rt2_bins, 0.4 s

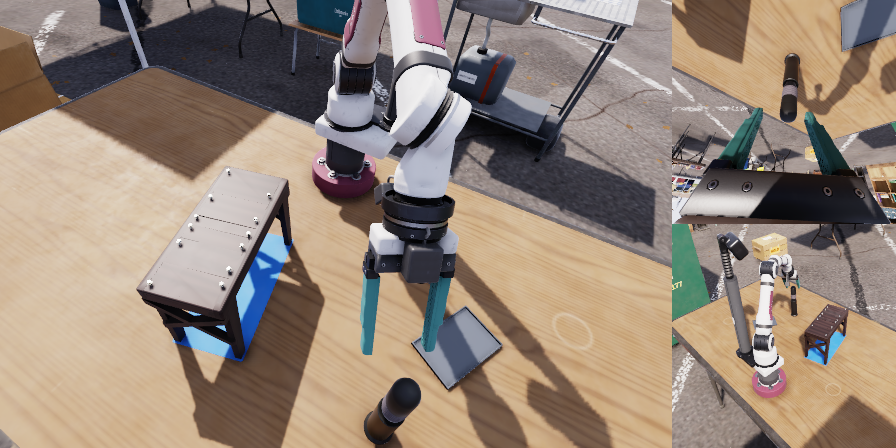R 465 303 243, 42 24 -87, -57 82 -4, 62. Camera 645 293 619, -59 -28 -76, -49 87 7

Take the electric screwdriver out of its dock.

0 137 138 109 134 127 125 58
